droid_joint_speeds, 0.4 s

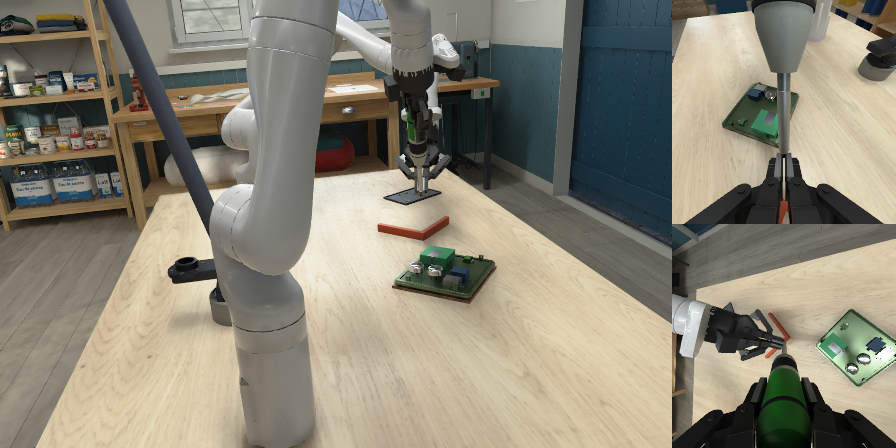R joints 30 18 -23 95 -3 41 -49, 387 110 1061, 17 44 -88, 4 -89 -44, 37. L joints -50 63 -71 103 16 58 92, 425 212 907, -24 -67 -70, -94 35 0, 2. Camera 71 -945 1265, 12 93 -34, 99 -16 -7

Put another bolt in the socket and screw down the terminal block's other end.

[0.00, 0.00, 0.00, 0.00, 0.00, 0.00, 0.00, 0.67, 0.00, -0.02, -0.01, 0.00, -0.01, 0.00, -0.01, 1.00]
